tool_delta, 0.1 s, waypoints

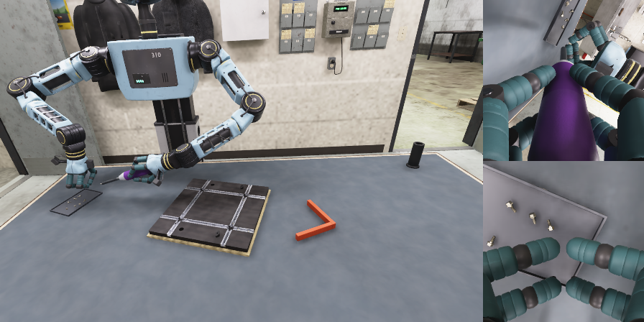R -634 513 823, -12 99 -1, -3 0 100, 4, tips 19 -10 109, 19 10 109, -19 10 109, -19 -10 109. L -413 447 805, -94 33 10, -34 -87 -37, 11, tips 20 12 130, 19 -14 130, -19 -8 128, -19 8 129. Base. Camera 548, -2 46 89, 100 5 0

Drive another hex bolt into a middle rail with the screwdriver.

R498486496505500469502t500499500i500501500m500501501r500499500 L497511423521505529489t498488495i499521490m500515492r500484492 B500499500
